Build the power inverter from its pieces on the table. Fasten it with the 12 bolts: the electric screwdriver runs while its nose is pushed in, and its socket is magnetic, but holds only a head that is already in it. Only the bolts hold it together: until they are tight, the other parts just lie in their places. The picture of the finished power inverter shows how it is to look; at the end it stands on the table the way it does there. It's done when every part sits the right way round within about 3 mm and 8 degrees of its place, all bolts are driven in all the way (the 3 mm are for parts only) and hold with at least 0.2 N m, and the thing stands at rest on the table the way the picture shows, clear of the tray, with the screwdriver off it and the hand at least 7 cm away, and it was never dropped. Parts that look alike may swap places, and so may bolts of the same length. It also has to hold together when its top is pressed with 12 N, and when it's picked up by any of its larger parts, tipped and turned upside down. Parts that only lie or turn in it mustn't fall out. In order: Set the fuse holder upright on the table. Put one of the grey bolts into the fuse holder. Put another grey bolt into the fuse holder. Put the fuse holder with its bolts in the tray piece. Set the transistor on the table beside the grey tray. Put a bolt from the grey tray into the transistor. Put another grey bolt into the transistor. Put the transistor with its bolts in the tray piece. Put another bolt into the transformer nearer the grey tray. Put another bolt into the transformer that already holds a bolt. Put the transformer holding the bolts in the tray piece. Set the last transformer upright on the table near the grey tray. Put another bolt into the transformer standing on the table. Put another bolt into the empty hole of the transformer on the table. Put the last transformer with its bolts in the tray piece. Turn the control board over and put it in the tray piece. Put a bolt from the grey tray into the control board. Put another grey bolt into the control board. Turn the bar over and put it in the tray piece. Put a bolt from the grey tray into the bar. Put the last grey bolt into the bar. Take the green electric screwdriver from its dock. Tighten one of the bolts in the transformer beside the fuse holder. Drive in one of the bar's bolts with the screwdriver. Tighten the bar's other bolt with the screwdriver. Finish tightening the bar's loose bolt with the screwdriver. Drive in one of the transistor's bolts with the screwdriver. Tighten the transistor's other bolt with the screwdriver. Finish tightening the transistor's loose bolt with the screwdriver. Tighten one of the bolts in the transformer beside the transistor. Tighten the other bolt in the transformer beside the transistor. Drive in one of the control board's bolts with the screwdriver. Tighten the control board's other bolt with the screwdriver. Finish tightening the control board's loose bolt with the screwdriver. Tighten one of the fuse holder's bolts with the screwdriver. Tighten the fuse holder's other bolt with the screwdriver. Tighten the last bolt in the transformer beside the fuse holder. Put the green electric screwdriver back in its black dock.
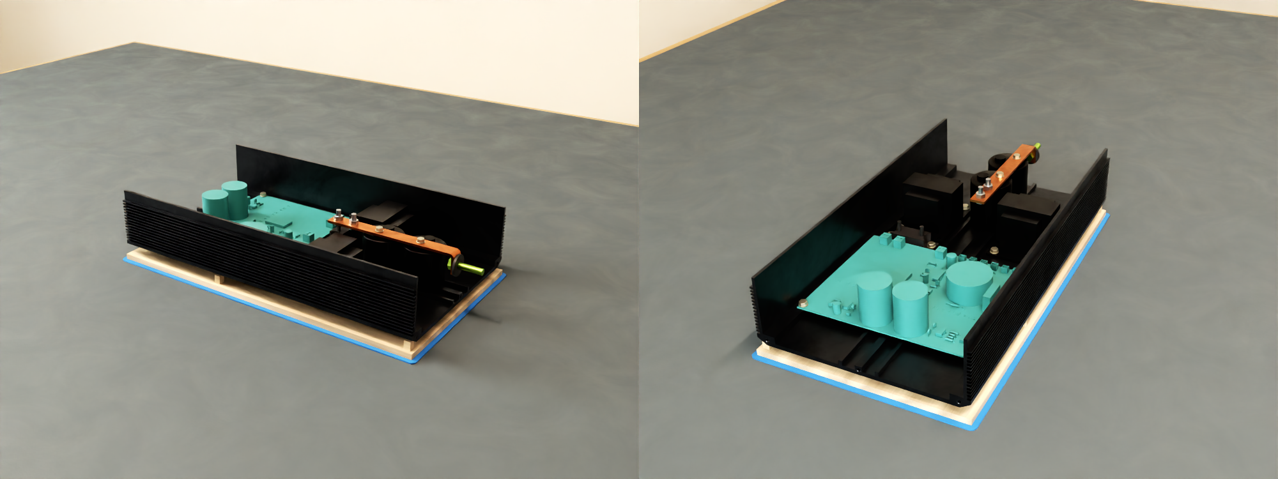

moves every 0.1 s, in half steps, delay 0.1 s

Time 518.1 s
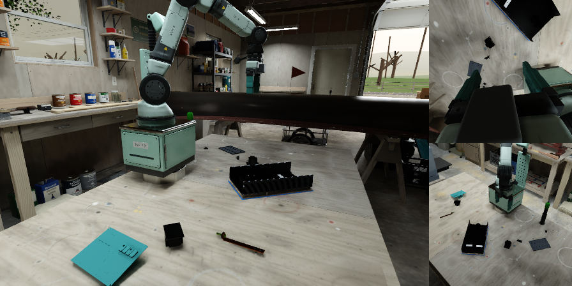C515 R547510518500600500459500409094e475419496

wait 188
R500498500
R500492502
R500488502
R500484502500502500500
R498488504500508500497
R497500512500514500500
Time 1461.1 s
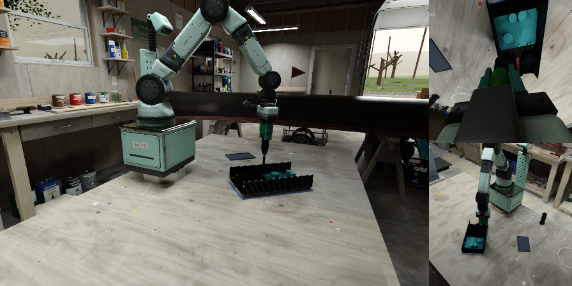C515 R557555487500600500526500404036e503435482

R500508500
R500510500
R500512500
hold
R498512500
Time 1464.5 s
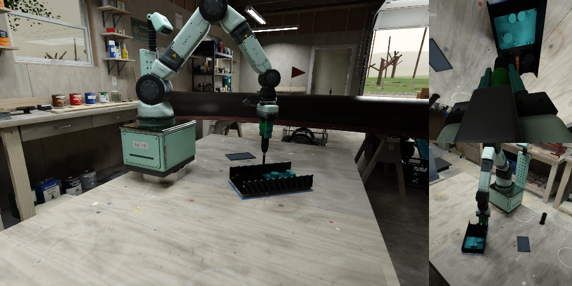C515 R557551487500600500526500403036e501433481

R500470478500500502500
R504480461500502504500
R506488443
R509498433
R511508432
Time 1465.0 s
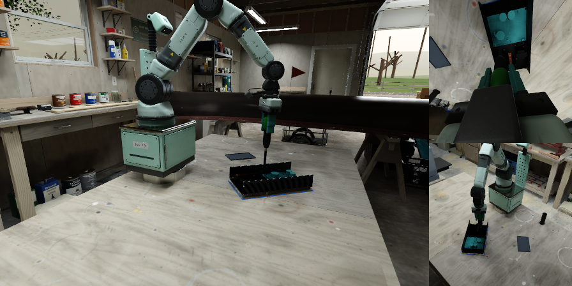C515 R558546477498600501525501403036e499432476

R510516441498500498500
R509518457498498496500
R505518475
R501516488500500498500
R500510496
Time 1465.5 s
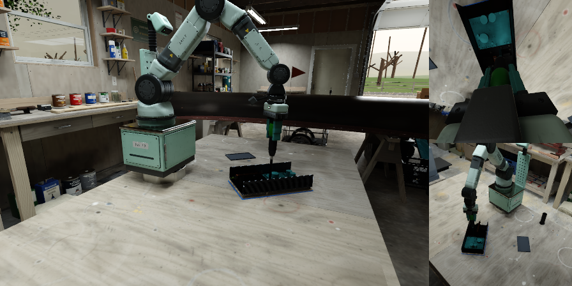C515 R560551465500600500526500403036e502436471

R498506498
hold
hold
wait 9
R500502500
R500506500
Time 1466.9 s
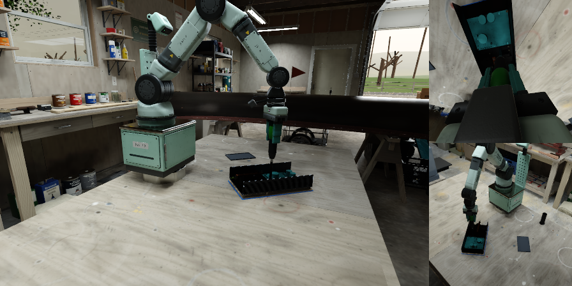C515 R560552464501600500526500403036e502436471

R500508500
R500506500
hold
R502500500
hold
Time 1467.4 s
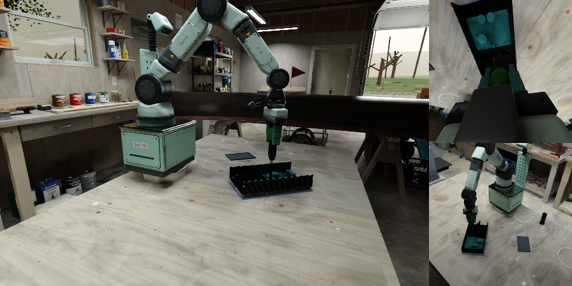C515 R560554464500600500526500403036e503437470

hold
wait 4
R502498498
hold
R500500498
R498500500500500500500
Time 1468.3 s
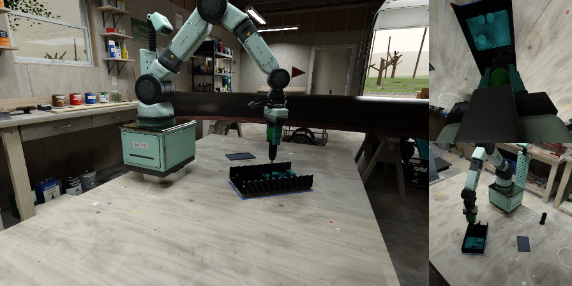C515 R560553464500600500526500403036e503437470

R498500498
R502500498
R504500498
R504500500
hold
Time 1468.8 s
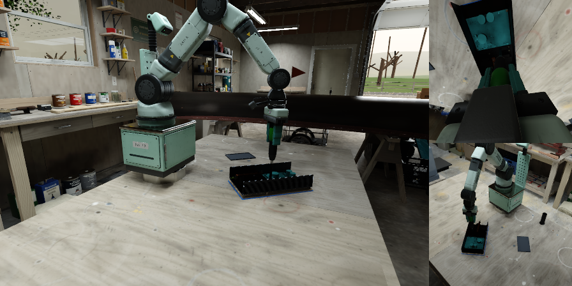C515 R560553464500600500526501403036e503437470

R502500502
hold
R500500502
R498500502
hold
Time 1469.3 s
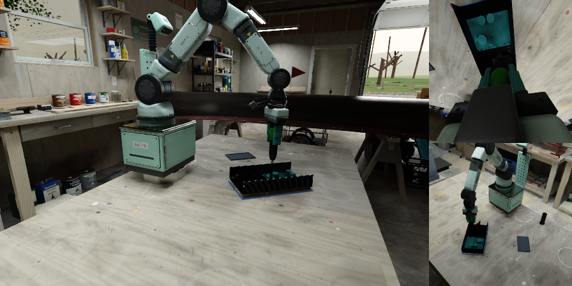C515 R560553464500600500526500403036e503437470

R500500500
hold
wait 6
R500502500
R498506500
R498508500
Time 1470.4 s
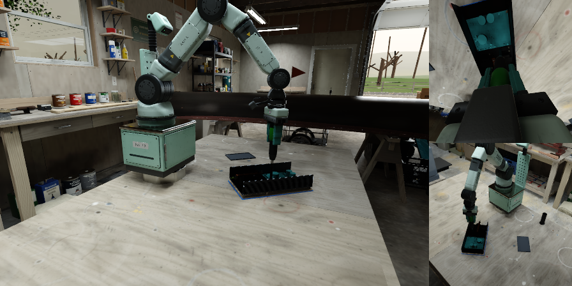C515 R560554464500600500526500403036e503437470

R498508500
hold
R500508500
hold
R500506500
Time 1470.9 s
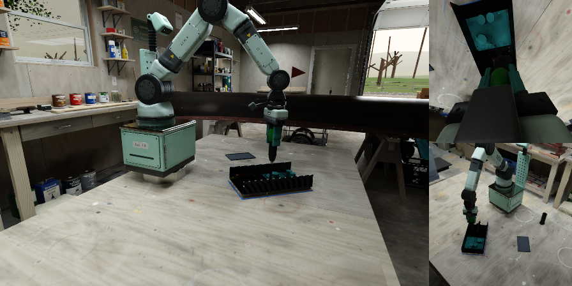C515 R560555464500600500526500403036e504437470

R500508500
hold
R500508500
R500510500
hold
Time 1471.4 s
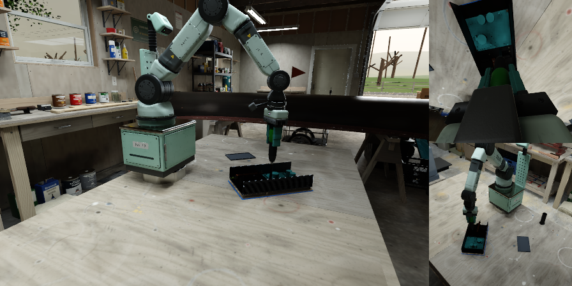C515 R560555464500600500526500403036e504438470

hold
R500508500
R500510500
hold
hold
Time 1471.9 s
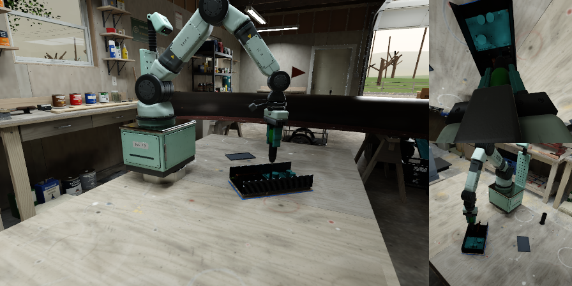C515 R560555464500600500526500403036e504438470

R500510500
hold
hold
hold
hold
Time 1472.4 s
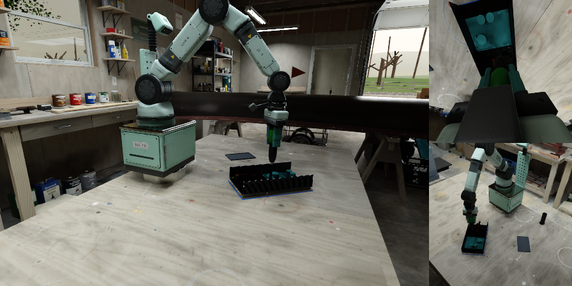C515 R560556464500600500526500403036e504438470

hold
hold
hold
R500510500
hold
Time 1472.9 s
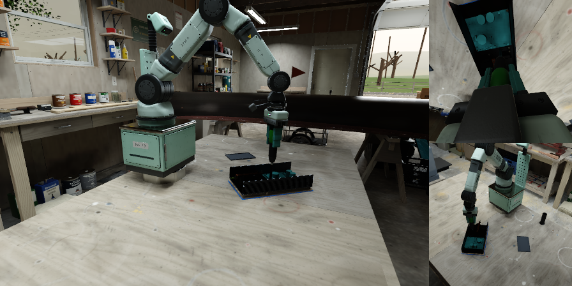C515 R560556464500600500526500403036e505438470

hold
R500510500
hold
hold
R500510500
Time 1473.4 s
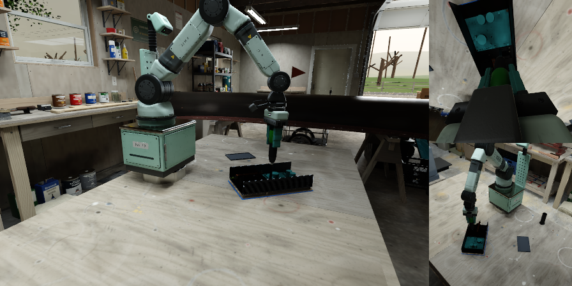C515 R560556464500600500526500403036e505438470

hold
hold
R500510500
hold
hold
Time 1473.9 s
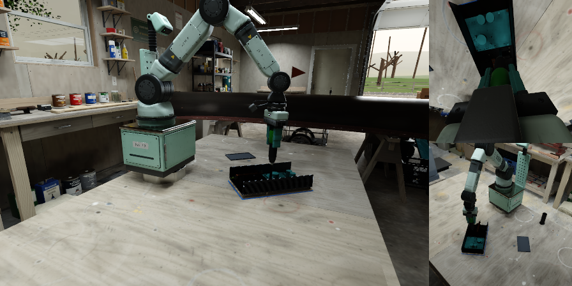C515 R560556464500600500526500403036e505438470

R498510500
hold
R500510500
hold
hold
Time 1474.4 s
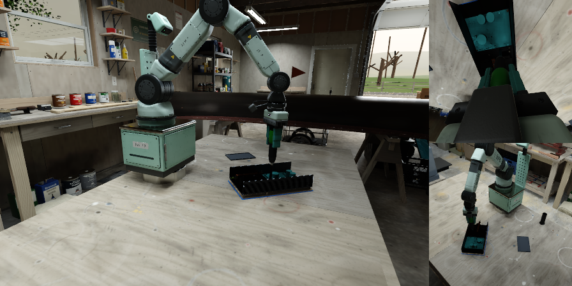C515 R560556464500600500526500404036e505438470

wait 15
R500508500
R500502500
R500490500
R498476500
R498458498
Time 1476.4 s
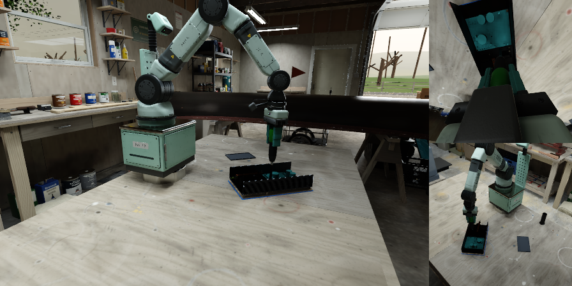C515 R560554464500600500526500403036e503437470

R500436498
R503430494
R506432485
R508452477
R509480471
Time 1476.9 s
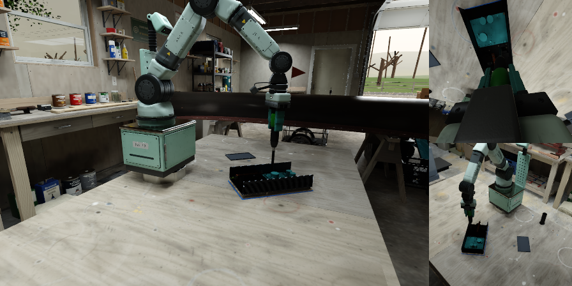C515 R561538461500600500526500403036e496431471

R509512469
R509540473
R506554479
R501552490
R498542498
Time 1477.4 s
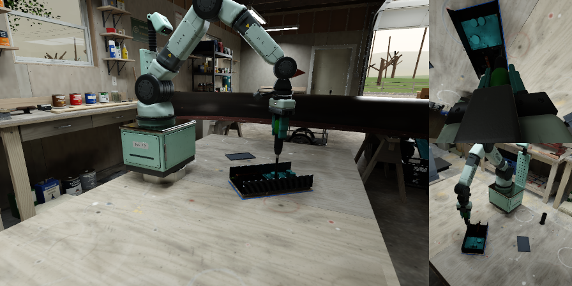C515 R563546455500600500526500403036e500435467

R500526502
R500512500
R500504500
hold
hold
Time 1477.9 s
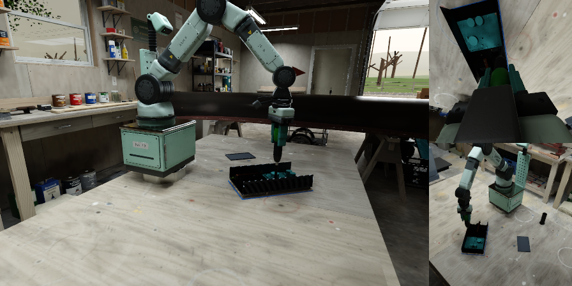C515 R563552455500600500526500403036e503438466

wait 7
R500500500
R500504500
R498506500
R500508500
R500506500
R500502500
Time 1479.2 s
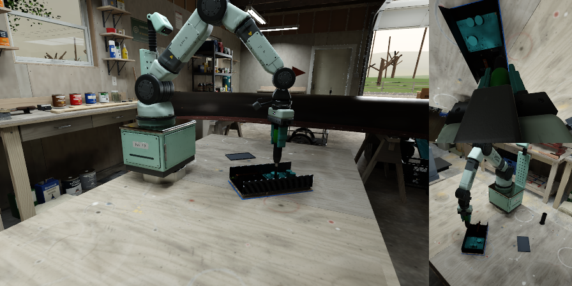C515 R563554455500600500526500403036e504439466

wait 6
R500502500
hold
R502502500
hold
R502504502
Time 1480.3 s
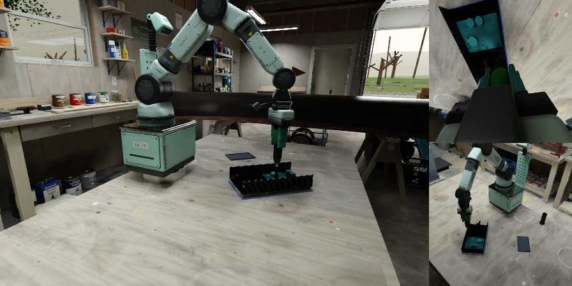C515 R563554455500600500526500403036e504439466

hold
R500502502
R498502502
R498502500
hold
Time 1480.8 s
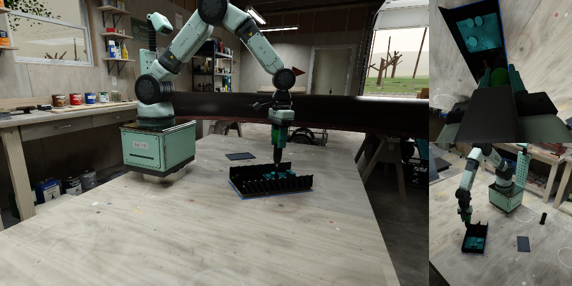C515 R563554455501600500526500403036e504439466

R500502498
R502502498
hold
R502502500
R500502502
